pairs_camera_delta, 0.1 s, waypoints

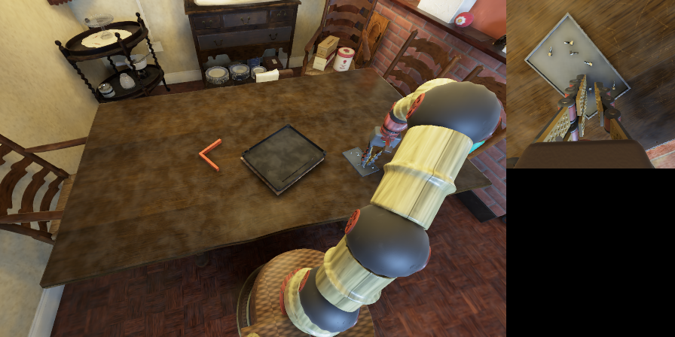R 513 -35 915, 0 58 82, 96 23 -16, 13. Base. Camera 1528, 0 -57 -82

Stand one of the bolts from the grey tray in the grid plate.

position x=+0 y=+6 z=+9 rotation rx=+0.0 ry=+0.4 rz=+0.5 grip=-1 | base forward=+0 left=+0 turn_left=+0.0
